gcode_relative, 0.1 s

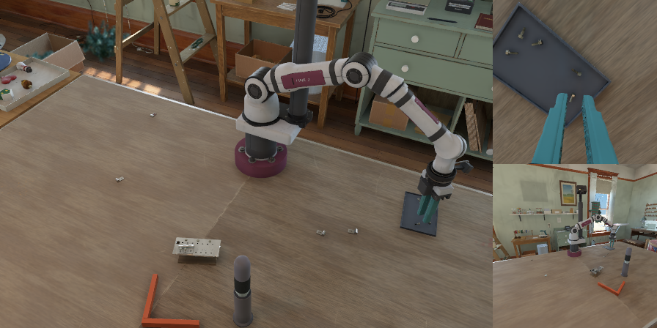R 51 521 806, 0 1 -100, 75 66 0, 17. Camera 989 457 1718, -66 -34 -67, -45 89 -1

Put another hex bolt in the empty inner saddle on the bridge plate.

G91 G1 X-0.1 Y0.3 Z-1.4 A-0.1 B0.0 C-4.5 S17.0
